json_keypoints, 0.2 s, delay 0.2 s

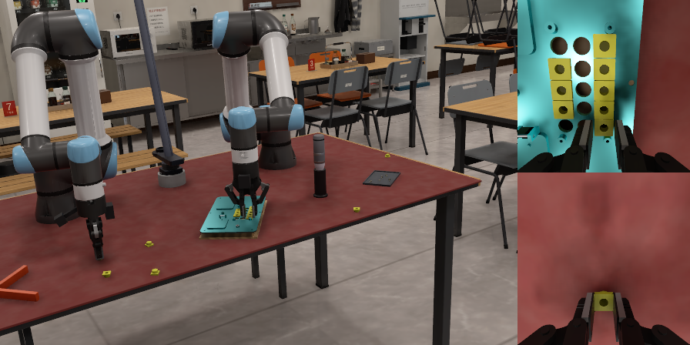R 479 -408 792, 0 -1 -100, -98 19 0, 19. L 529 29 811, 0 0 -100, 59 81 0, 22. Camera 1955 -729 1427, -83 47 -30, 50 86 -6
{"right": {"points": [479.5, -406.9, 911.7, 498.1, -411.2, 791.7, 460.2, -403.9, 791.8]}, "left": {"points": [528.7, 28.7, 930.6, 541.3, 45.9, 810.6, 516.4, 11.7, 810.6]}}

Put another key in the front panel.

{"right": {"points": [479.2, -404.4, 925.7, 494.9, -408.0, 805.7, 462.7, -401.9, 805.7]}, "left": {"points": [530.3, 32.4, 944.6, 543.0, 49.8, 824.7, 517.8, 15.2, 824.6]}}
